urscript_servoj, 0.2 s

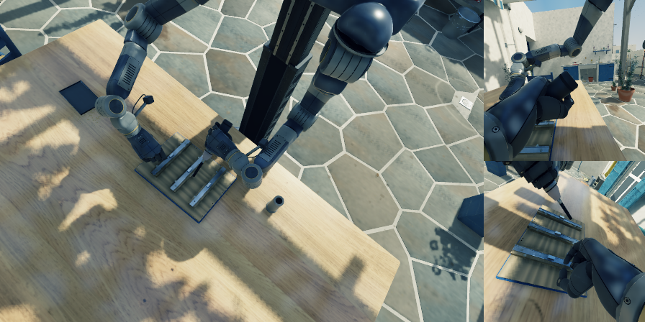R joints 43 48 -87 64 91 -68 -67, 447 -111 55, -21 2 -98, 13 99 0, 2, tips 18 35 106, 18 60 108, 7 43 74, -10 40 66, -21 39 59. L joints 23 -4 -21 85 77 -101 -67, 266 -3 135, -47 -63 -61, -31 77 -56, 0, tips 36 -64 103, 19 -35 71, 5 -35 72, -9 -30 67, -21 -29 66. Torso joints 659. Base. Camera 662 280 907, -42 -15 -89, -63 76 17
servoj([0.7449, 0.8411, -1.5149, 1.1119, 1.5848, -1.1841, -1.1608]) # right
rq_move(250) # right
set_thumb([0.018, 0.035, 0.106]) # right
set_index([0.018, 0.060, 0.108]) # right
set_middle([0.007, 0.043, 0.074]) # right
set_ring([-0.010, 0.040, 0.066]) # right
set_little([-0.021, 0.039, 0.059]) # right
servoj([0.3981, -0.0741, -0.3708, 1.4764, 1.3460, -1.7556, -1.1655]) # left
rq_move(255) # left
set_thumb([0.036, -0.064, 0.103]) # left
set_index([0.019, -0.035, 0.071]) # left
set_middle([0.005, -0.035, 0.072]) # left
set_ring([-0.009, -0.030, 0.067]) # left
set_little([-0.021, -0.029, 0.066]) # left
set_torso([0.659])
set_base([0.000, 0.000, 0.0000])

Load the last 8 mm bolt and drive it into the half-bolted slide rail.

servoj([0.7490, 0.8401, -1.5143, 1.1097, 1.5870, -1.1859, -1.1666]) # right
set_thumb([0.018, 0.034, 0.106]) # right
set_index([0.018, 0.059, 0.108]) # right
set_middle([0.007, 0.044, 0.075]) # right
servoj([0.3940, -0.0727, -0.3753, 1.4862, 1.3416, -1.7492, -1.1595]) # left
set_thumb([0.033, -0.074, 0.096]) # left
set_index([0.021, -0.046, 0.055]) # left
set_middle([0.006, -0.043, 0.051]) # left
set_ring([-0.010, -0.042, 0.049]) # left
set_little([-0.021, -0.039, 0.044]) # left
set_base([0.000, -0.045, 0.0015])
